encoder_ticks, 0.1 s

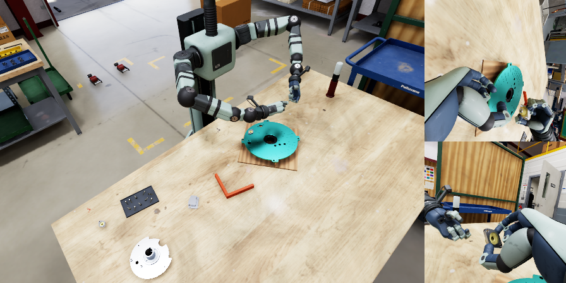R joints 92 39 65 89 -16 -24 -48, 549 6 152, -19 82 -54, 72 49 49, 13, tips 14 21 90, 14 56 91, 5 37 55, -8 35 48. L joints 108 57 43 111 -13 -7 54, 538 105 145, 23 -95 20, -54 4 84, 11, tips 14 -22 91, 14 -56 91, 5 -36 62, -9 -34 55. Torso joints 625. Base. Camera 1137 -876 983, -56 41 -72, 65 75 -7
3091,2493,2789,3056,1866,1777,1502,13,14,21,90,14,56,91,5,37,55,-8,35,48,3281,2693,2537,3306,1904,1969,2658,11,14,-22,91,14,-56,91,5,-36,62,-9,-34,55,625,0,0,2048

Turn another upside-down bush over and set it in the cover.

3165,2524,2733,3069,1923,1748,1458,0,14,23,89,15,51,90,5,37,55,-9,35,49,3342,2706,2511,3319,1978,1963,2653,12,15,-22,91,14,-56,91,5,-37,63,-9,-34,55,626,0,0,2048
